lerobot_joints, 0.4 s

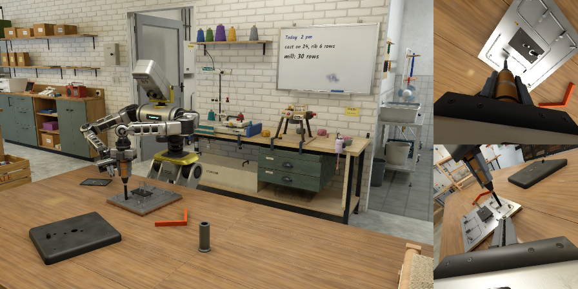R joints 63 45 -96 113 -17 -15 -86, 449 10 94, 50 81 -30, 80 -57 -19, 3. L joints 94 35 -93 80 93 -90 65, 524 190 151, 0 0 -100, -36 93 0, 36. Torso joints 351. Base. Camera 1592 1381 666, -82 -52 -24, -54 84 0
{"right_j1.pos": 62.5, "right_j2.pos": 44.9, "right_j3.pos": -96.2, "right_j4.pos": 113.3, "right_j5.pos": -16.8, "right_j6.pos": -14.9, "right_j7.pos": -86.1, "right_grip.pos": 3, "left_j1.pos": 93.6, "left_j2.pos": 35.1, "left_j3.pos": -92.8, "left_j4.pos": 79.5, "left_j5.pos": 93.1, "left_j6.pos": -89.7, "left_j7.pos": 65.4, "left_grip.pos": 32, "t1.pos": 350.8, "forward.pos": 0.0, "left.pos": 0.0, "turn_left.pos": 0.0}

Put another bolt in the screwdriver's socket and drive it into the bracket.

{"right_j1.pos": 50.4, "right_j2.pos": 40.1, "right_j3.pos": -81.5, "right_j4.pos": 103.5, "right_j5.pos": -30.6, "right_j6.pos": 3.2, "right_j7.pos": -90.9, "right_grip.pos": 0, "left_j1.pos": 93.3, "left_j2.pos": 34.9, "left_j3.pos": -93.1, "left_j4.pos": 79.2, "left_j5.pos": 92.7, "left_j6.pos": -89.5, "left_j7.pos": 65.2, "left_grip.pos": 0, "t1.pos": 350.6, "forward.pos": -0.1, "left.pos": 0.0, "turn_left.pos": 0.0}
